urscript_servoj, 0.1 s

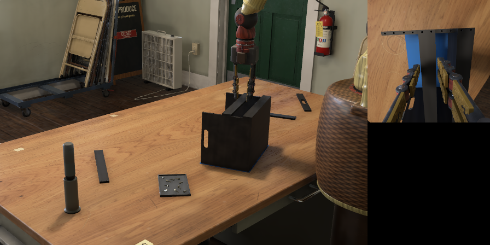R joints -5 16 36 99 -1 28 -107, 530 44 218, 0 -1 -100, -92 -39 1, 37. Torso joints 354. Base. Camera -638 1502 778, 67 -66 -34, -70 -71 1
servoj([-0.0888, 0.2868, 0.6291, 1.7365, -0.0137, 0.4864, -1.8658])
rq_move(184)
set_torso([0.354])
set_base([0.000, 0.000, 0.0000])

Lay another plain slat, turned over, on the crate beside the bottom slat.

servoj([-0.0898, 0.2540, 0.6135, 1.7515, -0.0130, 0.5191, -1.8655])
rq_move(174)
set_base([0.000, 0.000, -0.0001])
